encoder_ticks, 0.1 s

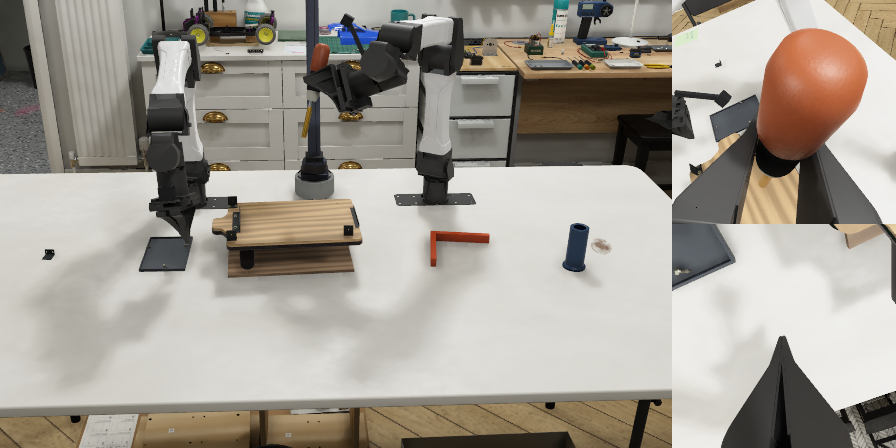R joints 1 12 99 50 85 12, 423 -267 91, 33 10 -94, 14 98 15, 0. L joints 31 0 83 69 27 97, 236 -9 363, -29 -87 -40, -82 44 -38, 29. Camera 1876 -40 835, -90 5 -44, 5 100 0
2064,2180,3173,2620,3015,2179,0,2406,2044,2997,2830,2351,3149,29

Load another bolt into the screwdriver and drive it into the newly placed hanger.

2027,2242,3155,2664,3041,2097,0,2406,2044,2997,2830,2351,3149,19
